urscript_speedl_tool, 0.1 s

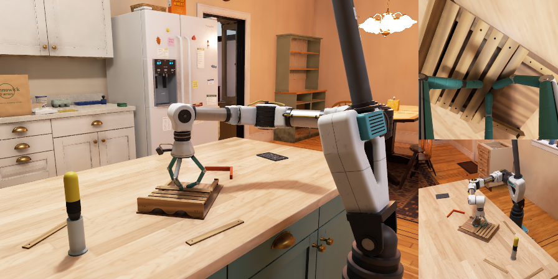R -97 429 1110, 0 100 0, 24 0 97, 21, tips 0 -18 167, 13 9 167, -13 9 166. Base. Camera 446, 0 20 98, 100 1 0

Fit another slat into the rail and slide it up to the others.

speedl(in_tool([0.001, 0.001, 0.015, 0.00, 0.00, 0.00]), a=5)
rq_move(246)
set_thumb([0.000, 0.000, 0.000])
set_index([0.000, 0.000, 0.000])
set_middle([0.000, 0.000, 0.000])
set_base([0.000, 0.000, 0.00])
